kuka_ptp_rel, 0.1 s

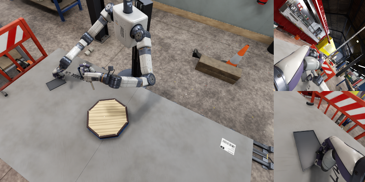R joints 57 2 -50 49 6 -75 86, 749 -92 3, 14 15 -98, 71 -70 0, 4, tips 18 33 106, 18 61 108, 6 43 74, -10 40 66, -21 39 59. L joints 33 49 -2 96 120 -49 36, 585 277 409, 3 -100 6, -99 -4 -14, 0, tips 36 -63 103, 20 -36 70, 6 -34 71, -9 -30 66, -21 -29 65. Torso joints 632. Base. Camera 703 923 1048, -36 -40 -84, -79 61 5

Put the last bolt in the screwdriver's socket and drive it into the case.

R: PTP_REL {A1 0.05, A2 -0.16, A3 0.00, A4 -0.34, A5 -0.11, A6 0.03, A7 0.23}
R: GRIP(3.9)
